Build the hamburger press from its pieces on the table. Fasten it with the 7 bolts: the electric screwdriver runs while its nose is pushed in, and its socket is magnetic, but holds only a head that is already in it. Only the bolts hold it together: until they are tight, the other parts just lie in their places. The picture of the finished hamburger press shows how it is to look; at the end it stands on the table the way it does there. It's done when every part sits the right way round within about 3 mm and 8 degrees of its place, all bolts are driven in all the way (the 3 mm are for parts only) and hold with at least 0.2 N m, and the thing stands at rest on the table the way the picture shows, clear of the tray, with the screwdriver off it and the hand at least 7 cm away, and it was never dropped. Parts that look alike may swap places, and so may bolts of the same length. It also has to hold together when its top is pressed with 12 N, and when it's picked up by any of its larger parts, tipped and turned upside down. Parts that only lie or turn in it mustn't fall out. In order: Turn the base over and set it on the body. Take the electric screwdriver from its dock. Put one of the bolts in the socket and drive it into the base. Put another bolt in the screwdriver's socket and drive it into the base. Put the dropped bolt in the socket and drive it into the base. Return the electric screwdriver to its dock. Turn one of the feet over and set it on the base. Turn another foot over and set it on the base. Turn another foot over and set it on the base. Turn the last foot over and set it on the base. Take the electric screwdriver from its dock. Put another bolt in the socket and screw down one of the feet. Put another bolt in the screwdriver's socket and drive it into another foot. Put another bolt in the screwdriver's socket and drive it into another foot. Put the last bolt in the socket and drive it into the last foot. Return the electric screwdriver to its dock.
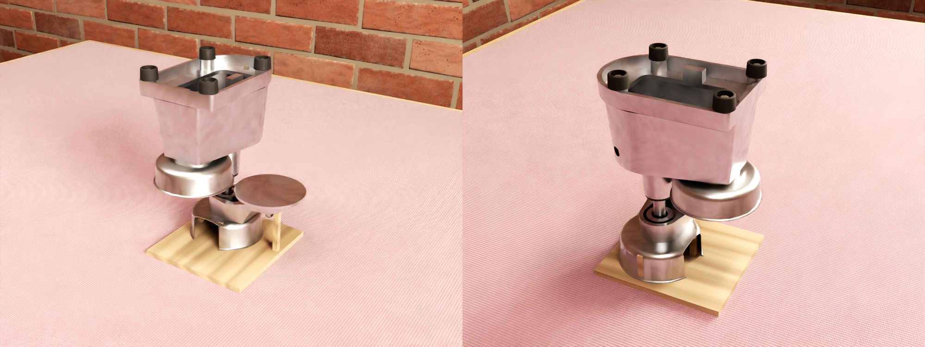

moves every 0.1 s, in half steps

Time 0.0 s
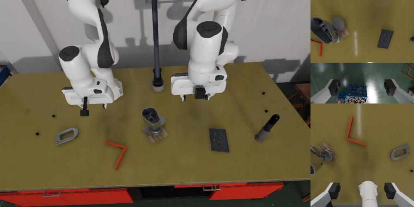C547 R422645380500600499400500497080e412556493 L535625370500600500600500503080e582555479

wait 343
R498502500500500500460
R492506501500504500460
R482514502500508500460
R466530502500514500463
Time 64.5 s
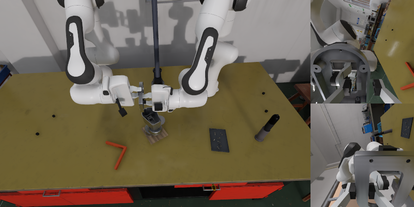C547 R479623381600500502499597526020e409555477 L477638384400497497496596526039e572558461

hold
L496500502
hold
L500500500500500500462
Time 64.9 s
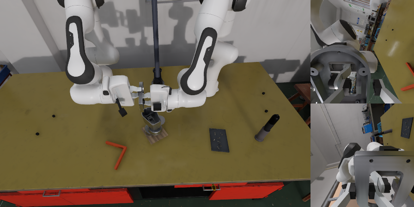C547 R479623381600500502499597526020e409555477 L476638384400497497496596526039e572558461

hold
hold
hold
hold
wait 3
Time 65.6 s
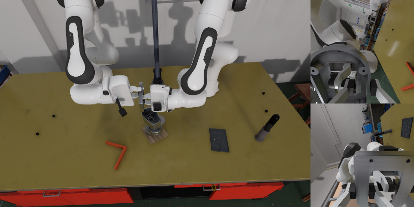C547 R479622381600500502499597526020e409555477 L476638384400497497496596526021e572558461

hold
hold
hold
hold
hold
hold
hold
hold
hold
hold
hold
hold
hold
L500498500
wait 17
R500502500500500500515
hold
hold
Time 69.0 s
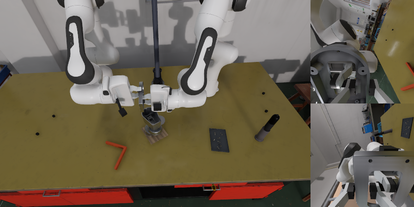C547 R479623381600500502499597526033e409555477 L476638384400497497496596526021e572558461

R500498500
hold
hold
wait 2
R498500500
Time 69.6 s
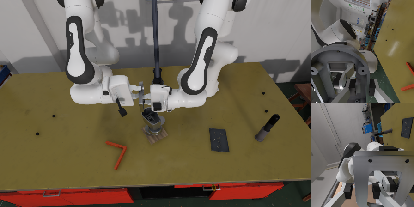C547 R479622381600500502499597526035e409555477 L476638384400497497496596526021e572558461

R492500499
R480500498
R464500496
R450498497498500502500 L502500500
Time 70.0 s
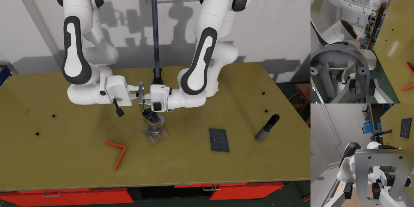C547 R475622381600500501499597526035e409555478 L476638384400497497496596526021e572558461

R440496499495500506500 L506500501
R436494499493498513500 L512502501501500494500
R437494501487498523500 L516506502502500484500
R439490501480496532521e510504541 L518510502505500472500
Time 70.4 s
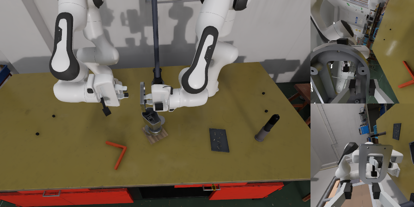C547 R462621381600509502490597521035e408555482 L478639385400502497501596527021e573557463

R441488502473494541500 L518518504509500459500
R442486498470490549500 L518520504510498449500
R444486498468488551500 L518522504508498443500
R444486498470486551500 L520522504509496441500
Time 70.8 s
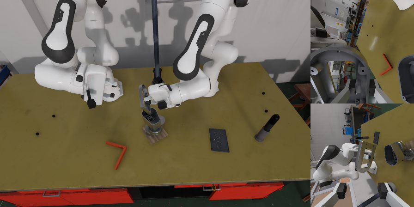C547 R450619381591540502460591499056e410556491 L482643386406535498533588534021e577556469

R446488500470484549500 L520524504509496441500
R449486503472480549500 L520526504506494442500
R451486503474478552500 L518526504506494444500
R452486501476476552500 L518528504504492446500
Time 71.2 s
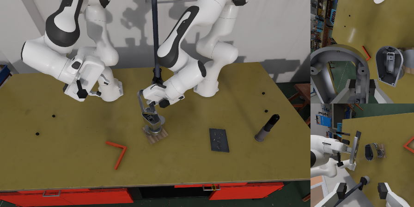C547 R439616381571570502432570476056e413557497 L487648386429570498564566540021e577555472

R452486501478474550500 L517530506504492446500
R450484501481472548500 L519534506504494448500
R448482500483470548500 L521536506506494448500
R446482500485468549500e517504506 L523542509506492446500
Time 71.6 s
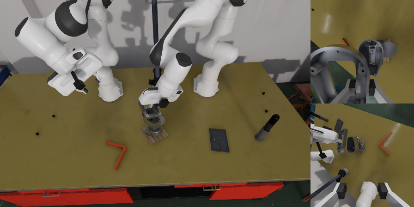C547 R428613381543590501421539453056e415558500 L491655387460592499581536546021e575556470

R447482502489468549500 L523546509504492446500
R447480502491468547500 L521546508501494452500
R452482501493470544500 L518544504500494462500
R460482500496476534500 L512540503499496476500
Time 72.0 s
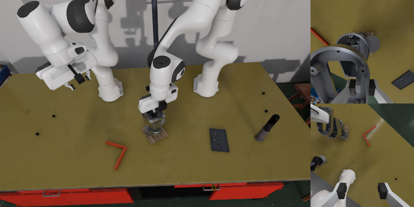C547 R417609382512599500426509434056e418559501 L495664389494600500586505551021e570558465

R474488501497484524500 L506534503499498488500
R486494500498490514500 L502524502
R494498499 L500514500
R498500500 L500508500500500500500
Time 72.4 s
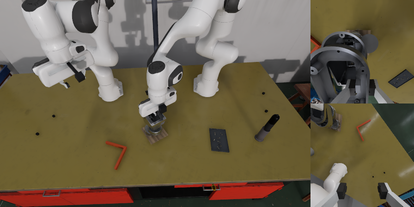C547 R413607382501600499431500428056e418559502 L496670389500600499585501552021e568559462

hold
hold
hold
L500498500
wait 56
L498500502
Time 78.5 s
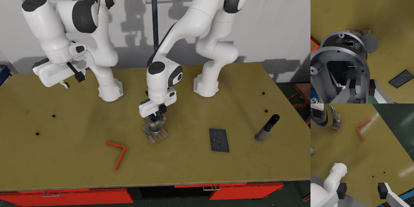C547 R413607382501600500431500428056e418559502 L496670389500600500585500552021e568559462

L498502504
L493504507
L491506513
L490508515498502500500
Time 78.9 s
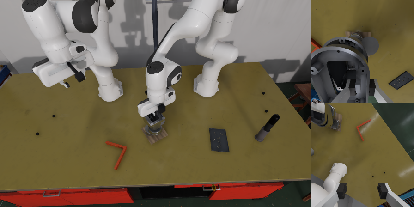C547 R413607382501600500431500428056e418559502 L494671391500600500585500552021e567559462

L492508515
L493508511
L495508508
L498508504
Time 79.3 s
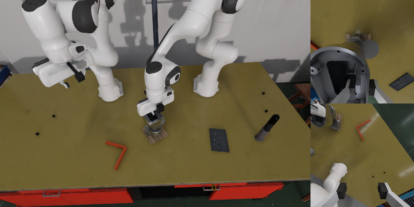C547 R413607382501600500431500428056e418559502 L493674393500600499586501552021e567559462

L500506502
hold
hold
L500500498
hold
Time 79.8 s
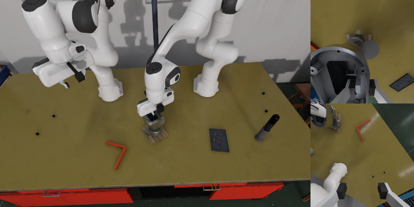C547 R413607382501600500431500428056e418559502 L493674393500600499586501552021e566559461

hold
hold
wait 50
L500500500500500500515
hold
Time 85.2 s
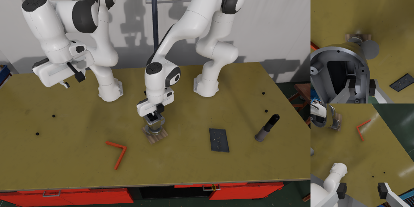C547 R413607382501600500431500428056e418559502 L493674393500600499586501552029e566559461

hold
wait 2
L500498500
L500492500
L500484500
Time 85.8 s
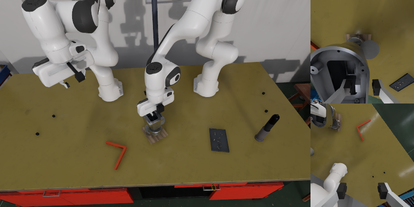C547 R413607382501600500431500428056e418559502 L493674393500600499586501552036e566559461

L502476502
L502468500
L504462500
L513462495504504496500
